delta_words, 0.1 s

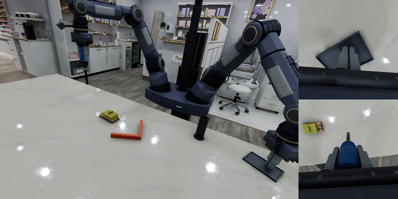R -327 149 756, 0 100 0, -82 0 57, 37. L 495 415 378, 0 100 -1, -6 -1 -100, 2. Base. Camera 1192, 3 43 90, 100 -8 0

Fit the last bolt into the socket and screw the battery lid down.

R up 1 tipaway 0 close 37 L left 7 up 25 away 1 tipaway 1 tipleft 1 open 4 B500500500
